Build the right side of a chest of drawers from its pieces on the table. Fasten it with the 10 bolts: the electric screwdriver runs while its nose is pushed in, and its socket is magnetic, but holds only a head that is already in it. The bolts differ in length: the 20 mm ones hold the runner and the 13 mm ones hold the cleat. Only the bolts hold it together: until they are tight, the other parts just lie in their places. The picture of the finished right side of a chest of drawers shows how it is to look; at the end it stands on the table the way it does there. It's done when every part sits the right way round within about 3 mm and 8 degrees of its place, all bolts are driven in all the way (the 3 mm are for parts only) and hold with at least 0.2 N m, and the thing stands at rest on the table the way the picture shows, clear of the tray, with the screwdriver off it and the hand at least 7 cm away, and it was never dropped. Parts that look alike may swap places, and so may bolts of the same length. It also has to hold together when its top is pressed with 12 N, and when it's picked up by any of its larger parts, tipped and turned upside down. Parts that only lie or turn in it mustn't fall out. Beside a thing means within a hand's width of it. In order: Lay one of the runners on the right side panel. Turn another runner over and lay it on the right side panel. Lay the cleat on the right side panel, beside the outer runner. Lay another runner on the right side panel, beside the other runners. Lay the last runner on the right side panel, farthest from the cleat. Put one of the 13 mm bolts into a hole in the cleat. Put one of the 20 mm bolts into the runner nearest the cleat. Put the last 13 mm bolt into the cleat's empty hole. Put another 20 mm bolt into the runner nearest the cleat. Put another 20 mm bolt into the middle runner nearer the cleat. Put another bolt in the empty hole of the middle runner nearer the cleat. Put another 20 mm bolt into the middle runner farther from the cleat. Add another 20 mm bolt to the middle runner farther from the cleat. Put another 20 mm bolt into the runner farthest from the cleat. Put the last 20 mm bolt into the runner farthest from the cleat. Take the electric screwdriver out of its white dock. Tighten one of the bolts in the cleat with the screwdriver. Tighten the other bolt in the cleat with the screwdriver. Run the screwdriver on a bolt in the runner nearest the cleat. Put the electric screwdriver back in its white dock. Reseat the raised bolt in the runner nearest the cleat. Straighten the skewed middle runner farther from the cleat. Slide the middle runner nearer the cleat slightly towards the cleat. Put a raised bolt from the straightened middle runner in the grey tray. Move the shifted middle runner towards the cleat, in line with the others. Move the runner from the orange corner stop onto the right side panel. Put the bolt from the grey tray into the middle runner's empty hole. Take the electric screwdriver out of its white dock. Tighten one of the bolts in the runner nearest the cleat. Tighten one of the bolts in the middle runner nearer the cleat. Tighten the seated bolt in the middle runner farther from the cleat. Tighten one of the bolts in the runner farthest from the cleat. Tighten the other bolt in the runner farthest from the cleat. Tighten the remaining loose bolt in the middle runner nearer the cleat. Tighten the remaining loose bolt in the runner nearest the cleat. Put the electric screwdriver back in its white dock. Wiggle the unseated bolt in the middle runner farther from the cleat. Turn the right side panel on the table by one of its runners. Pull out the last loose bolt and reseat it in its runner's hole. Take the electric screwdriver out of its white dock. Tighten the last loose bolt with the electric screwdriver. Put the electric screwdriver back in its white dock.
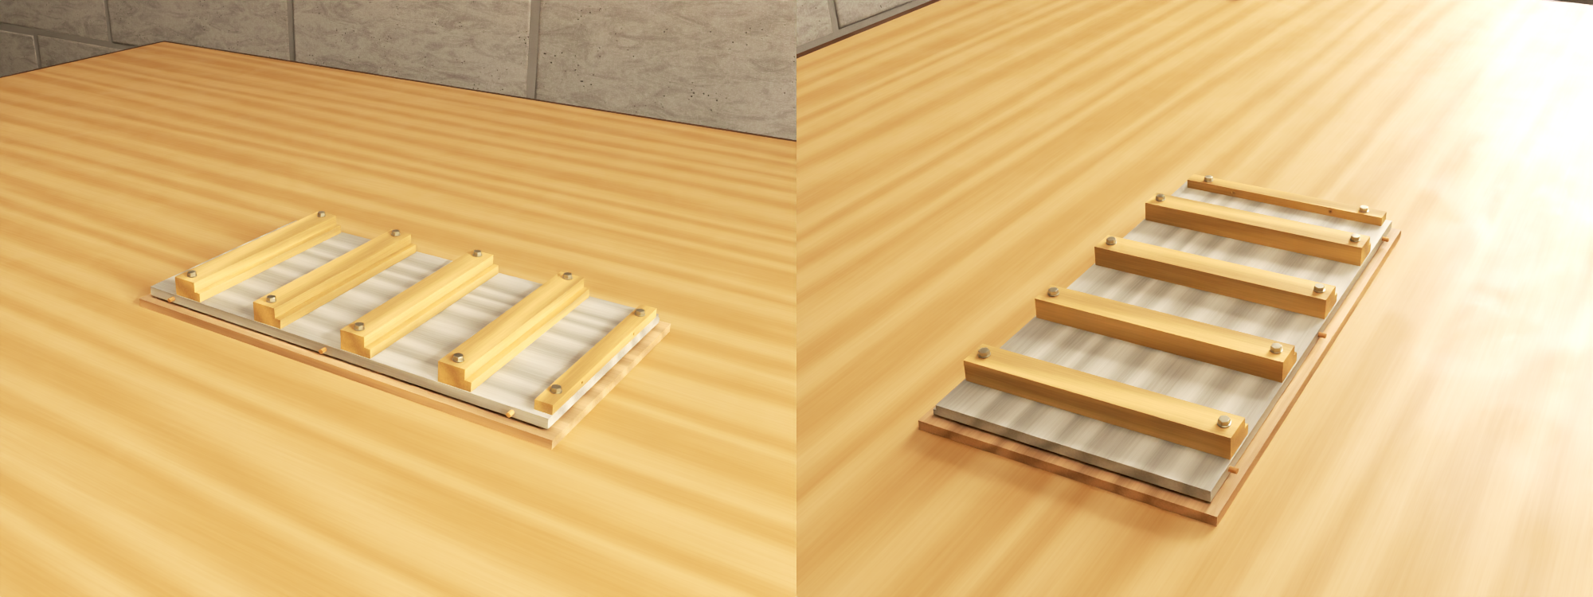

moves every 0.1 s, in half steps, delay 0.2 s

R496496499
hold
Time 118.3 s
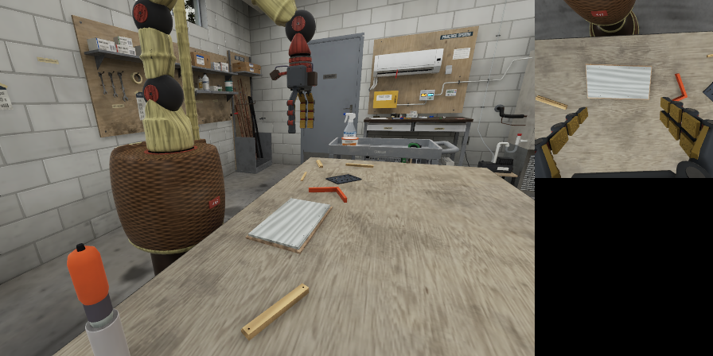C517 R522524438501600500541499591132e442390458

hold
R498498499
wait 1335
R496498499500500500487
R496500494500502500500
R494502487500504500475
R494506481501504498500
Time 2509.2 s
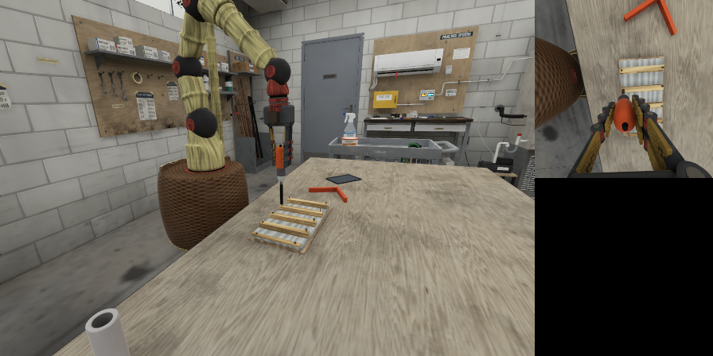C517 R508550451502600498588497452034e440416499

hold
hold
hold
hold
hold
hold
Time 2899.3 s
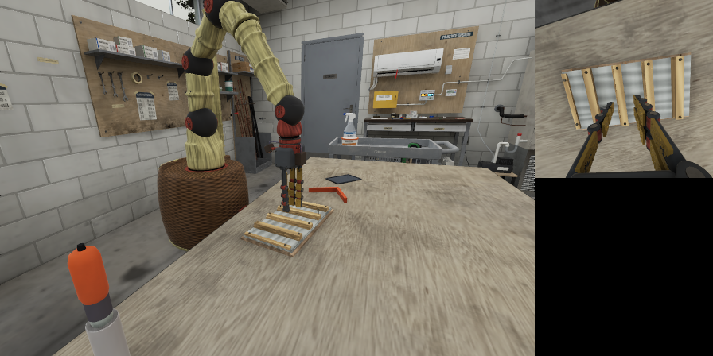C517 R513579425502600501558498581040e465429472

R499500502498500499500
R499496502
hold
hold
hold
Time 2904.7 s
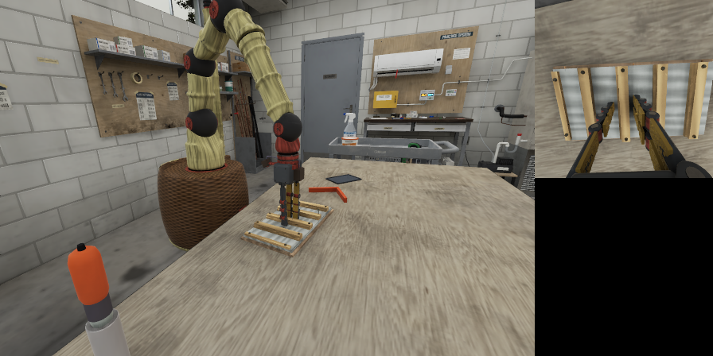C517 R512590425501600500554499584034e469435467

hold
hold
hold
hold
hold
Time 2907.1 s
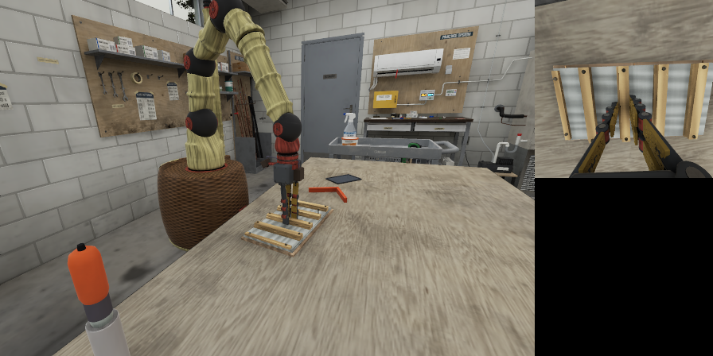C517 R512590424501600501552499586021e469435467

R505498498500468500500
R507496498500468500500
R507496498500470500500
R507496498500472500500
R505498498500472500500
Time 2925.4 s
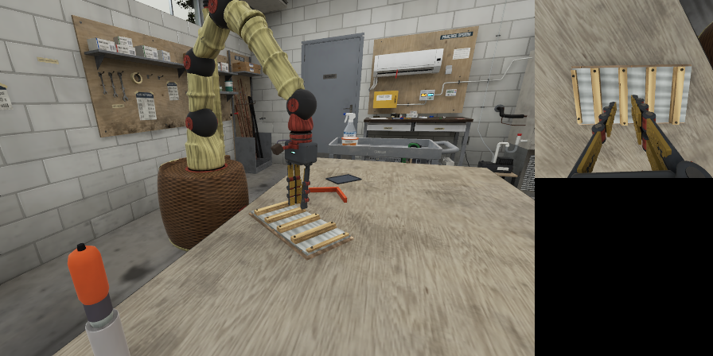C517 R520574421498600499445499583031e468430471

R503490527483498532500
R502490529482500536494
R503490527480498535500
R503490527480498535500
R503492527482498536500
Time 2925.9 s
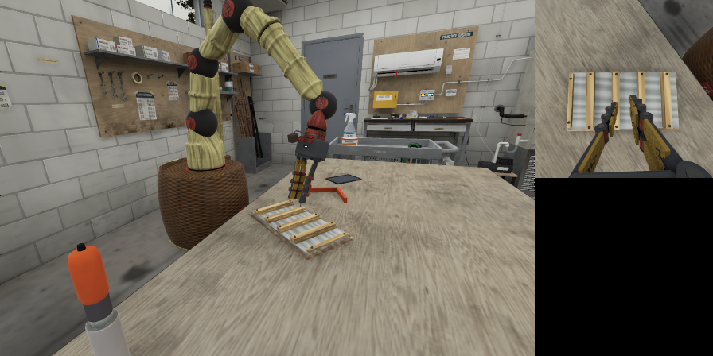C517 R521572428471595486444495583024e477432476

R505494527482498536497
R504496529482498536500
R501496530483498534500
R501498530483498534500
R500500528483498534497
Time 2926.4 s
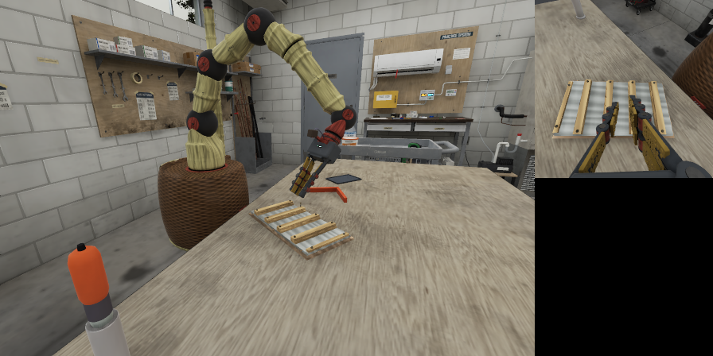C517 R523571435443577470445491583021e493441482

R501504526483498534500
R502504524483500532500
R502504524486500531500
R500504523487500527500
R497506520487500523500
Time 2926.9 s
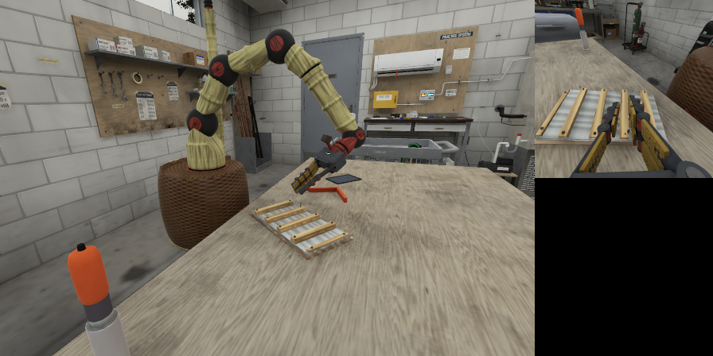C517 R524571442424550459447488584018e509455487

R497510514489498517503
R496514509493500512500
R499516504497500507500
R497518501499500504500
R497516501499500502503
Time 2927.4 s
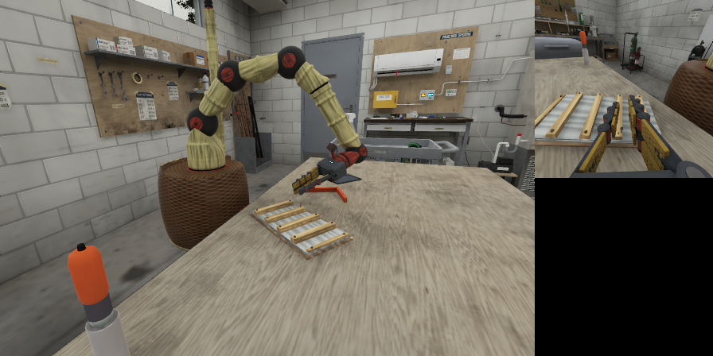C517 R524575447417533454448487585018e519468490

R497510501500500500497
R498504499
hold
R496498499500500500505
R498498499500500500514
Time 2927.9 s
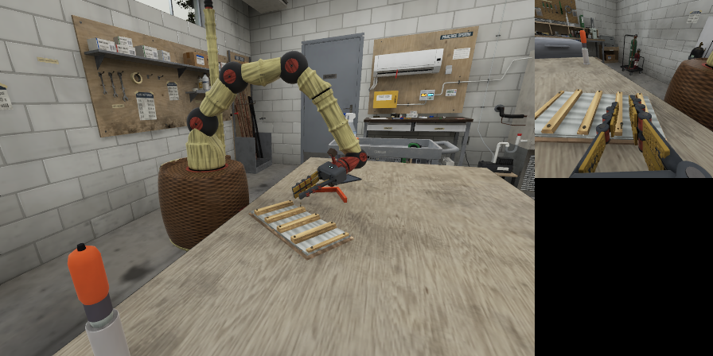C517 R525578447417531454448487585019e521472490

hold
hold
R496496500
hold
R498496499501500498491
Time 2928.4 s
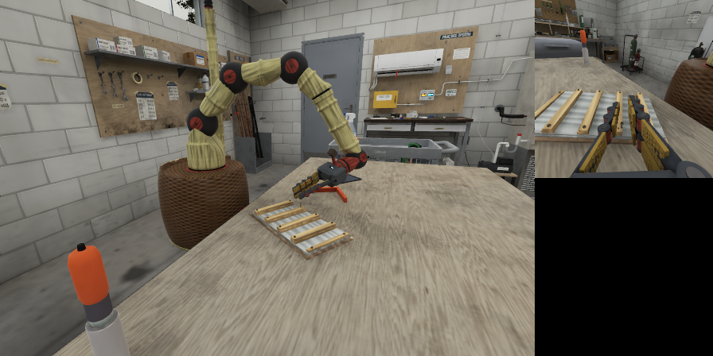C517 R525578447417531454448487585021e521472490

hold
R498498499500500500500
hold
hold
hold
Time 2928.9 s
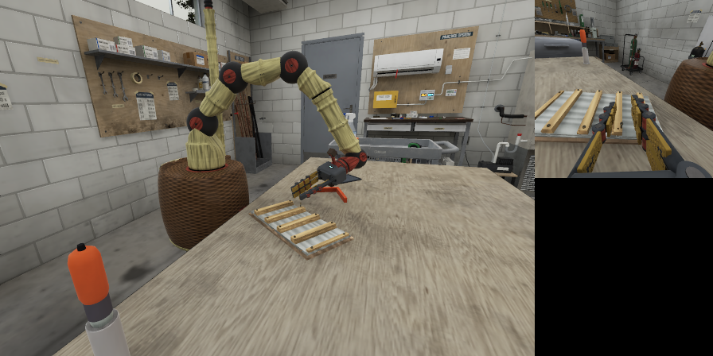C517 R524578447417532454448487585030e521472490

R496496499
hold
hold
hold
hold
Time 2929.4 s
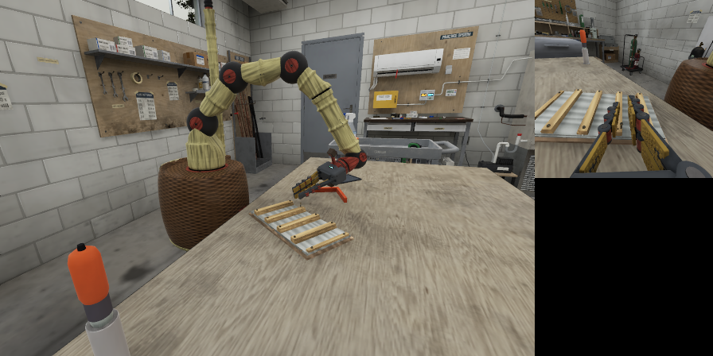C517 R524578447417532454448487585016e521472490

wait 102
R498498499
R499500497
R500502496
R500506494
R500510494
R500512496
R499512497
R496512499
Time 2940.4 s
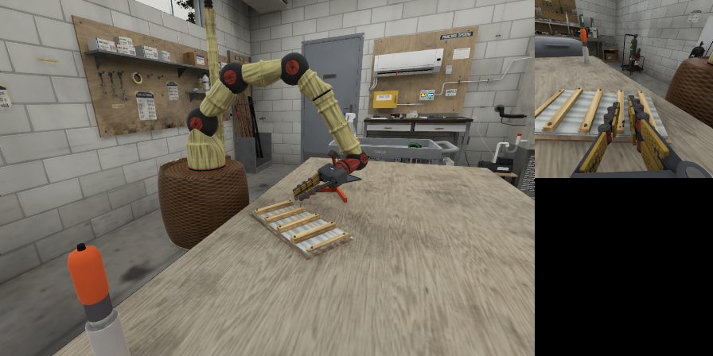C517 R525580446417532454448487585016e522474490

R496514500
R496514500
R496512500
R497508501
R498506499500500500503
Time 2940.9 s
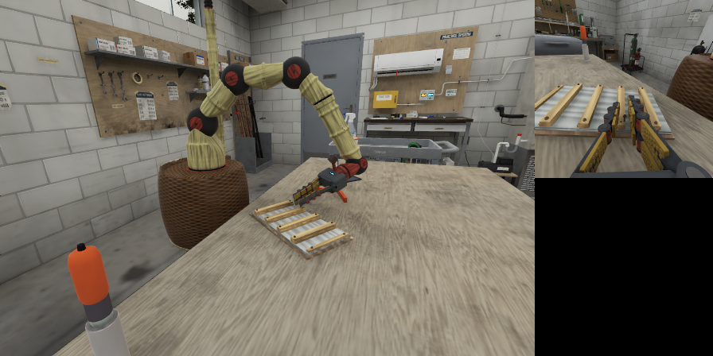C517 R525584446417531454448487585016e523477489

R498504499500500500503
R496502500501500498503
R497502501501500498503
R497500501500500500503
R498500499500500500495
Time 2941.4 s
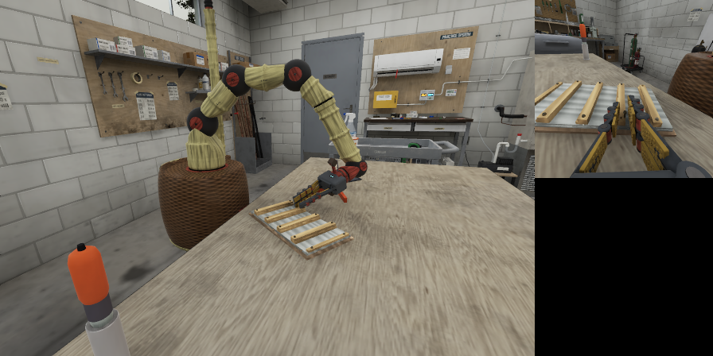C517 R525587446417532454448487585016e524478489

hold
hold
R496496499500500500506
hold
hold
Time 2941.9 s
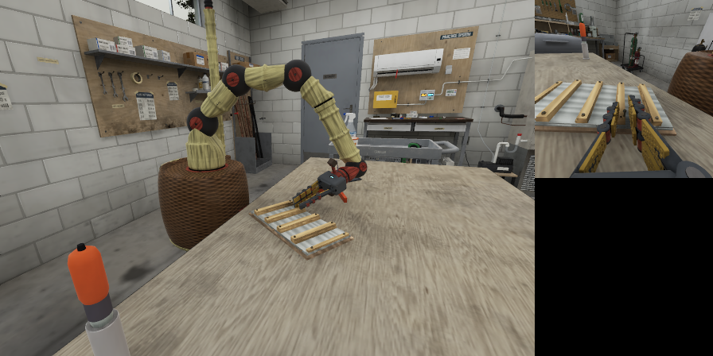C517 R525587446417532454448487585015e524479489

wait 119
R498498499500500500503
R497498501500500500503
R499496502500500500495
hold
R498498499
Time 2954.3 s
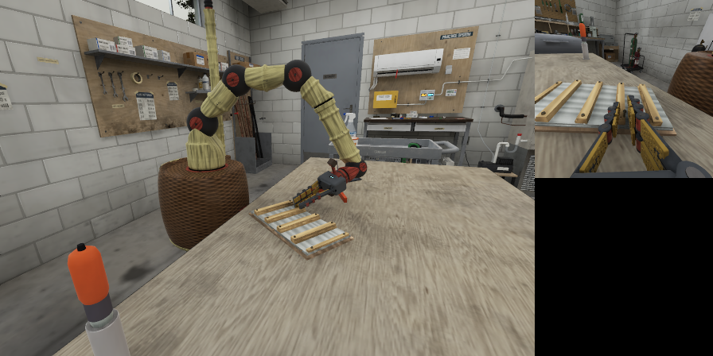C517 R525587446417531454448487585015e524479489

hold
hold
hold
hold
hold
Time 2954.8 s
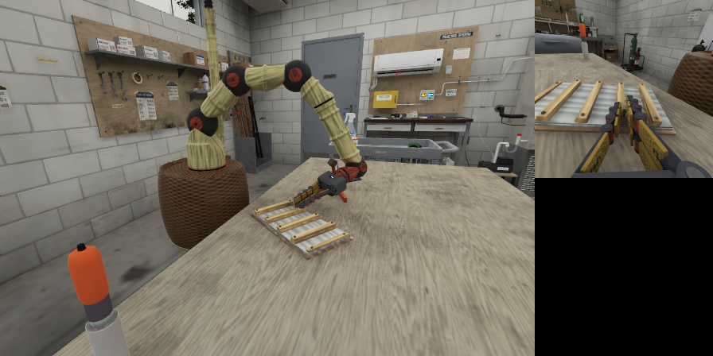C517 R525587446417531454448487585010e524479489

hold
hold
hold
hold
hold
hold
hold
hold
hold
hold
R498498499
hold
hold
R496498499
hold
R498498499
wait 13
R496498499
hold
hold
hold
hold
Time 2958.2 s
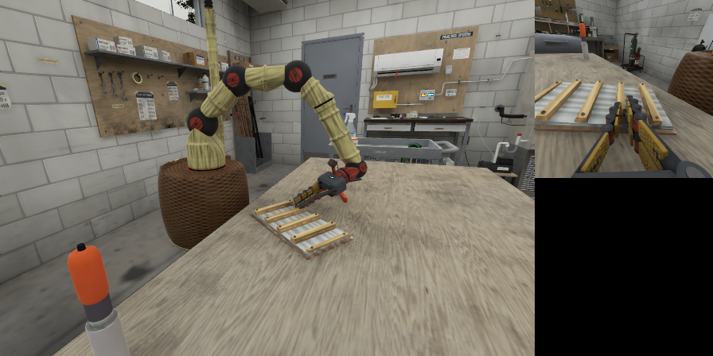C517 R525588446417531454448487585010e524479489

hold
hold
hold
hold
hold
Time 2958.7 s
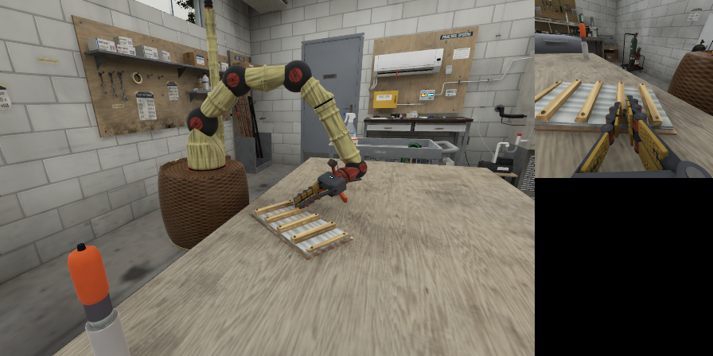C517 R525588446417531454448487585010e524479489

hold
hold
hold
hold
R497500501
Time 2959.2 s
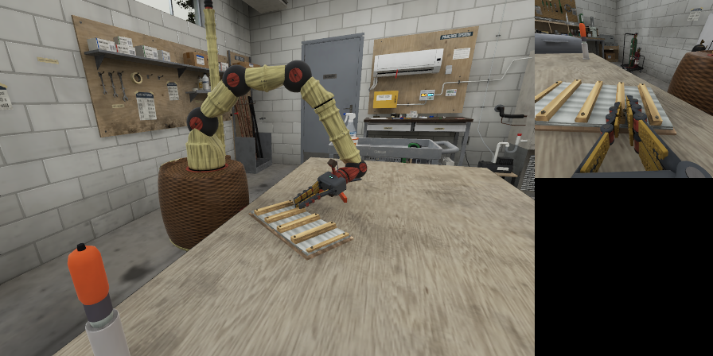C517 R525588446417531454448487585010e524479489

hold
hold
hold
hold
hold
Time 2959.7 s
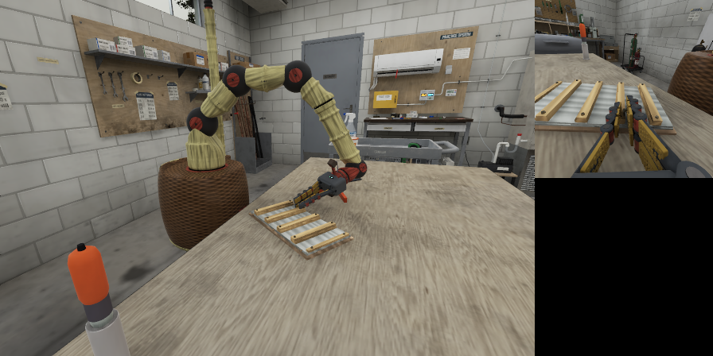C517 R525588446417531454448487585010e524480489

hold
hold
hold
hold
hold
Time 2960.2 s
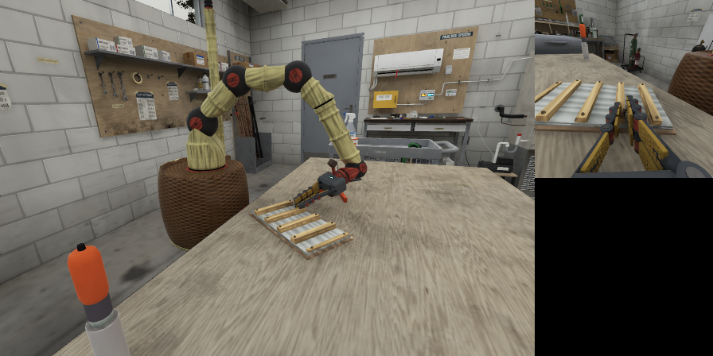C517 R525588446417531454448487585010e524480489

hold
hold
hold
hold
hold
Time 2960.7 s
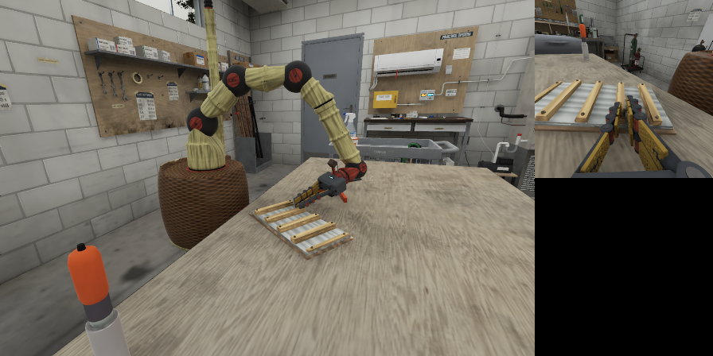C517 R525588446417531454448487585010e524480489

hold
hold
hold
hold
hold
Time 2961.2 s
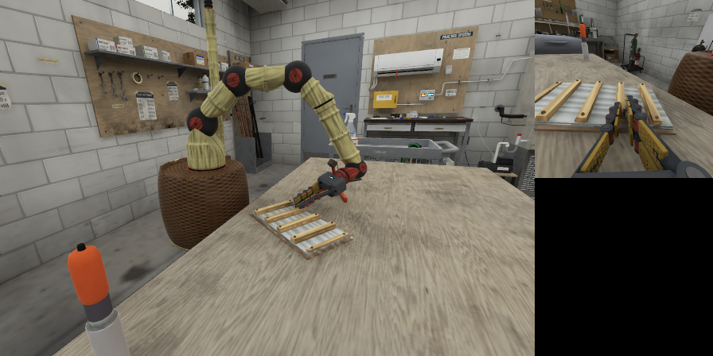C517 R525588446417531454448487585010e524480489

hold
hold
hold
hold
hold
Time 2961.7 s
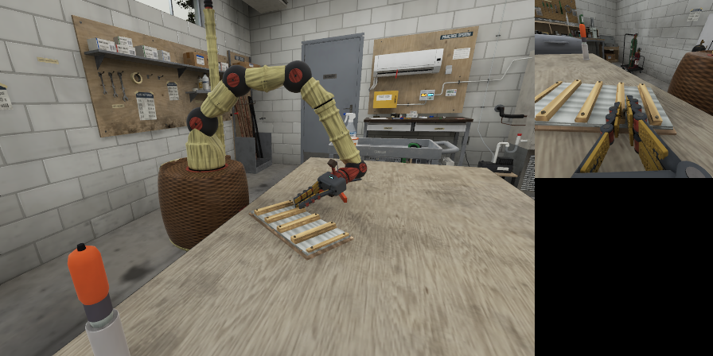C517 R525588446417531454448487585010e524480489

hold
hold
hold
hold
hold
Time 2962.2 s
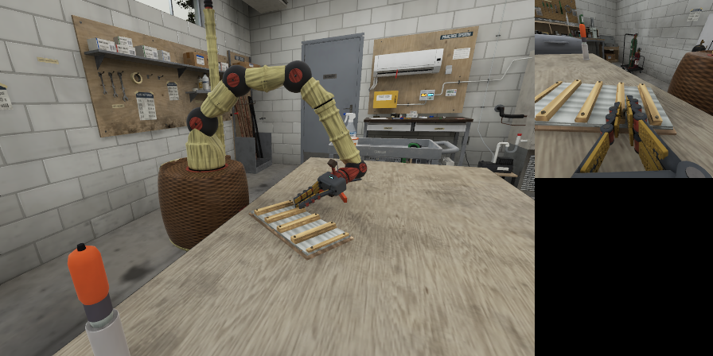C517 R525588446417531454448487585010e524480489

hold
hold
hold
hold
hold
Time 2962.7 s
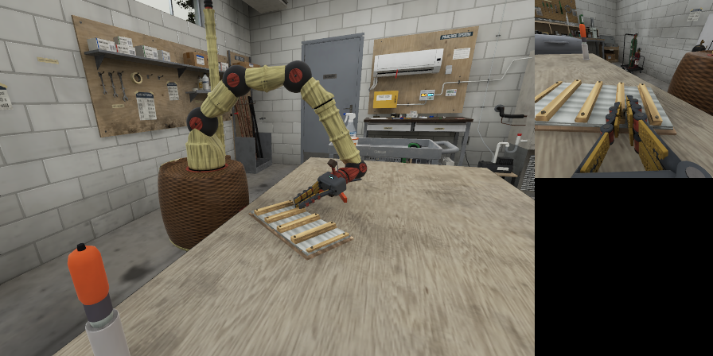C517 R525588446417531454448487585010e524480489

hold
hold
hold
hold
hold
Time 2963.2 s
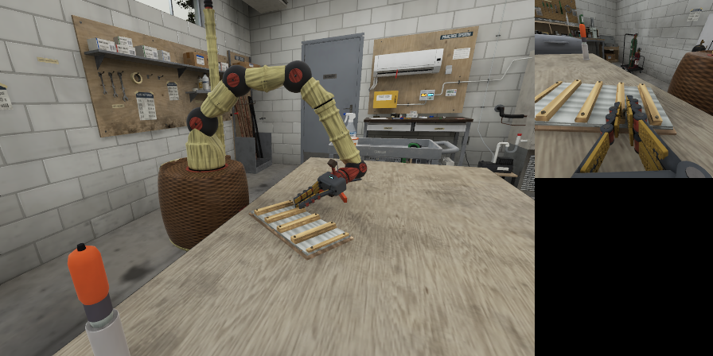C517 R525588446417531454448487585010e524480489

hold
hold
hold
hold
hold
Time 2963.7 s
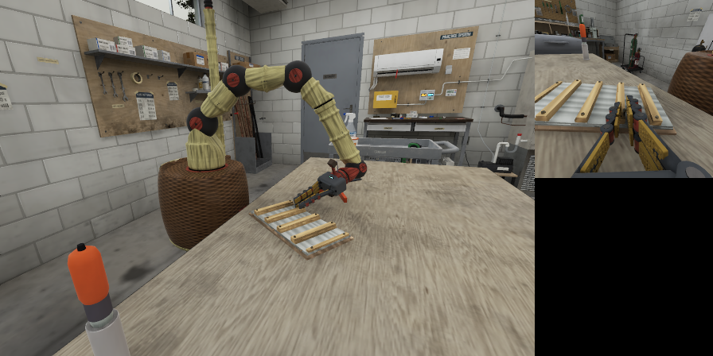C517 R525588446417531454448487585010e524480489

hold
hold
hold
hold
hold
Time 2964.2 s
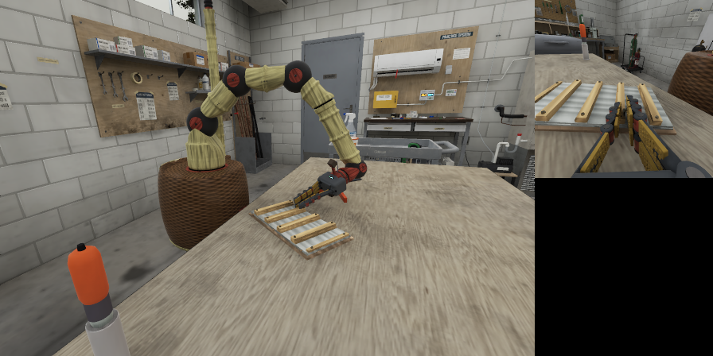C517 R525588446417531454448487585010e524480489

hold
hold
hold
hold
hold
hold
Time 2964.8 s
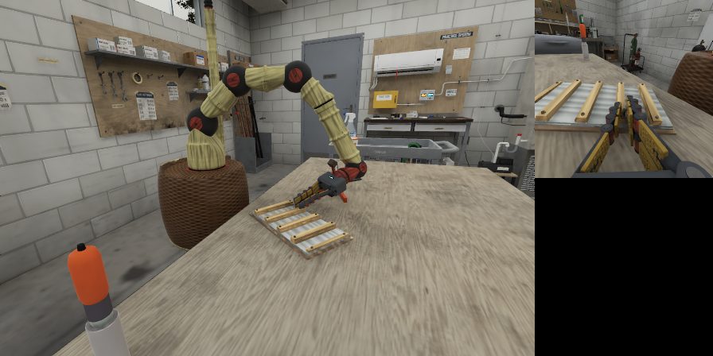C517 R525588446417531454448487585010e524480489

hold
hold
hold
hold
hold
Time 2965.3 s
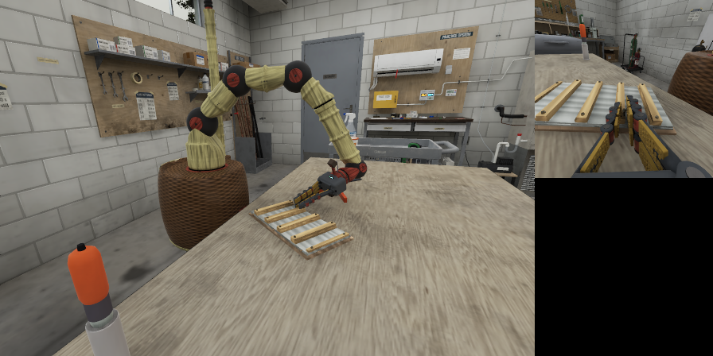C517 R525588446417531454448487585010e524480489

hold
hold
hold
hold
hold
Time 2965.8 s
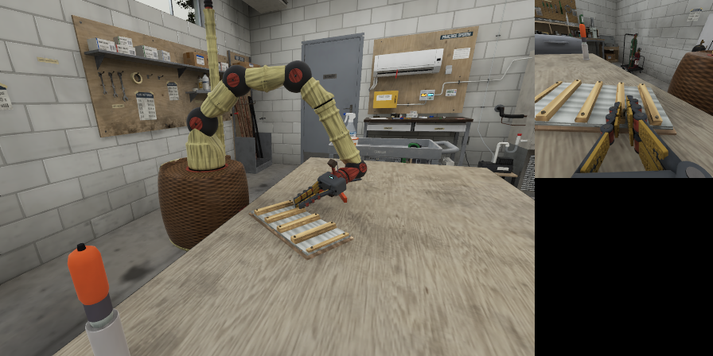C517 R525588446417531454448487585010e524480489

hold
hold
hold
hold
hold
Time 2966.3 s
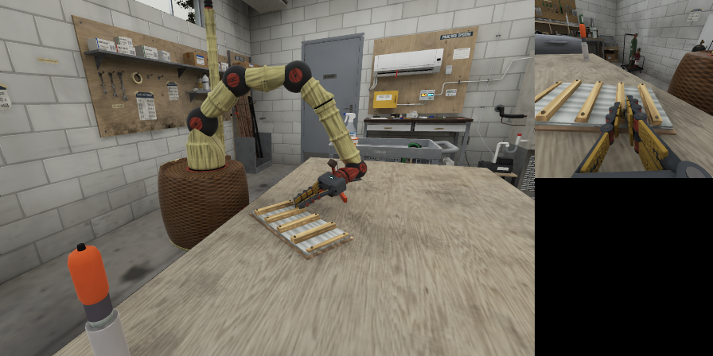C517 R525588446417531454448487585010e524480489

hold
hold
hold
hold
hold
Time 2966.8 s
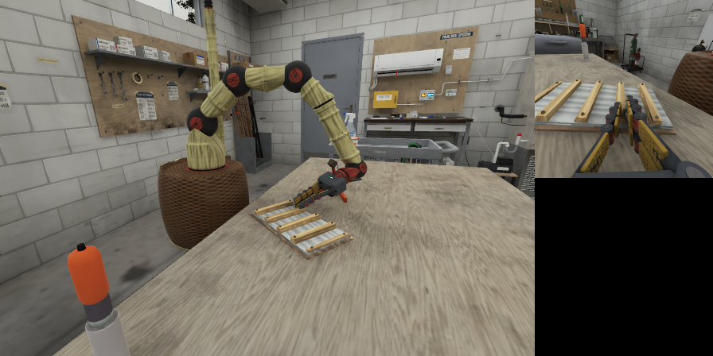C517 R525588446417531454448487585010e524480489

hold
hold
hold
hold
hold
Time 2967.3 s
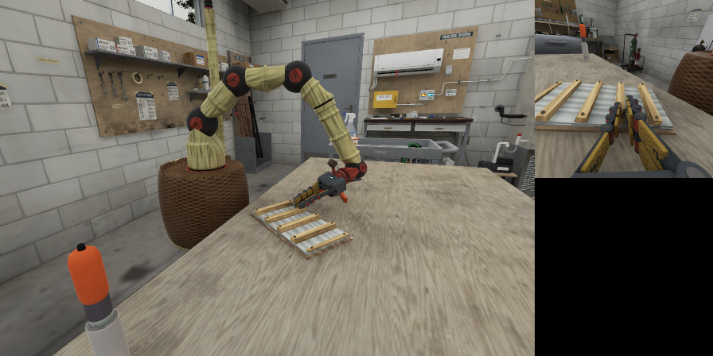C517 R525588446417531454448487585010e524480489

hold
hold
hold
hold
hold
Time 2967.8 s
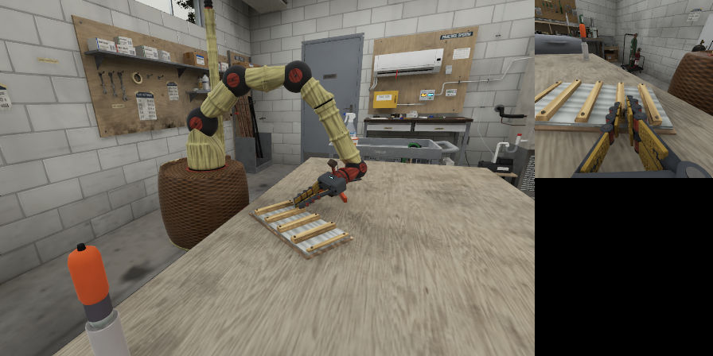C517 R525588446417531454448487585010e524480489

hold
hold
hold
hold
hold
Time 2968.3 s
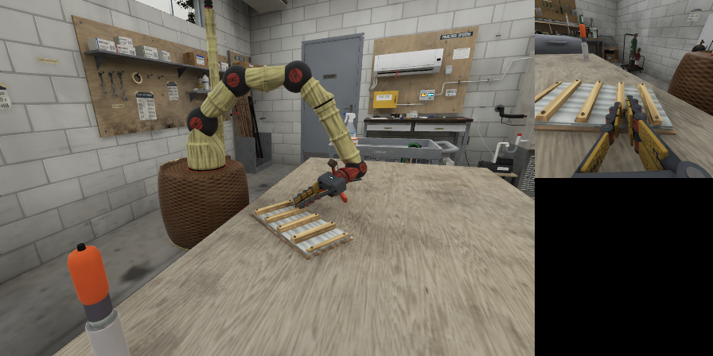C517 R525588446417531454448487585010e524480489

hold
hold
hold
hold
hold
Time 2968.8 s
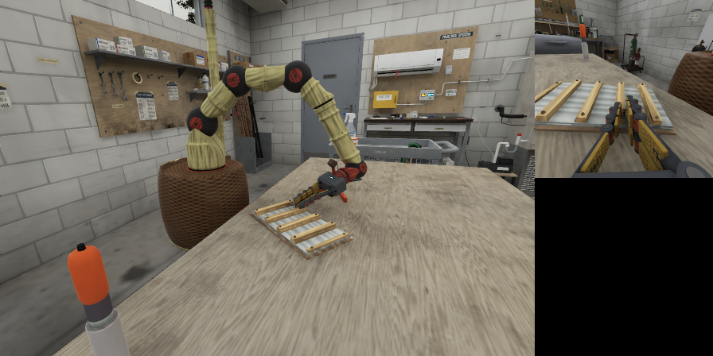C517 R525588446417531454448487585010e524480489

hold
hold
hold
hold
hold
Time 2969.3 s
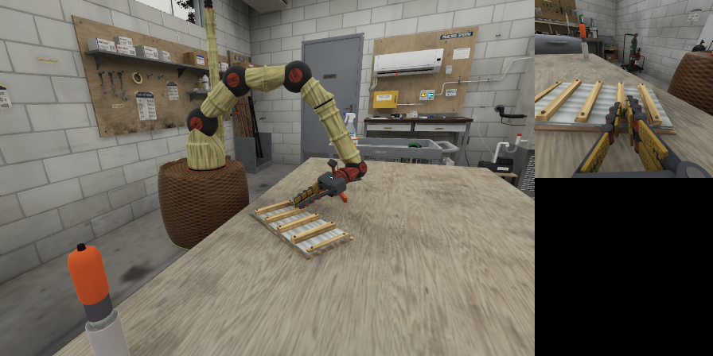C517 R525588446417531454448487585010e524480489

hold
hold
hold
hold
hold
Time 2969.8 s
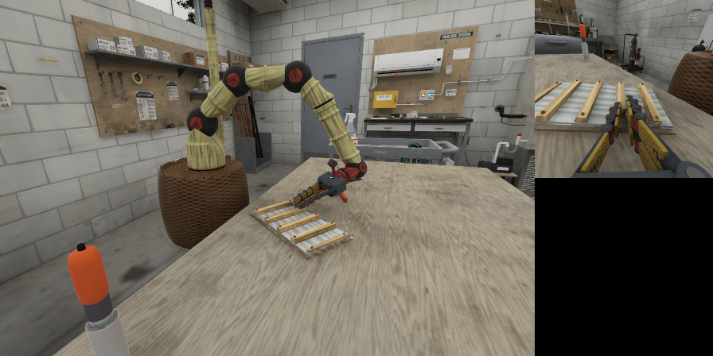C517 R525588446417531454448487585010e524480489

hold
hold
hold
hold
hold
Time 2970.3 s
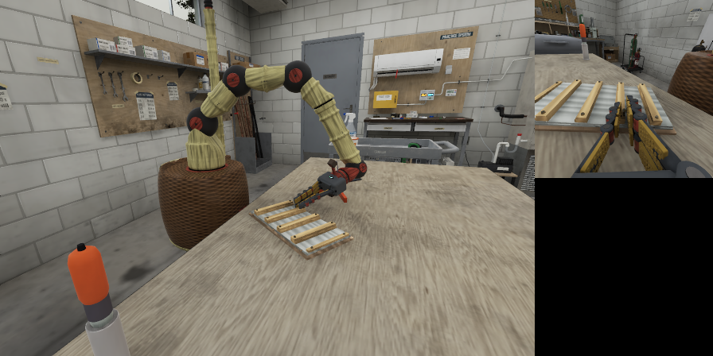C517 R525588446417531454448487585010e524480489

hold
hold
hold
hold
hold
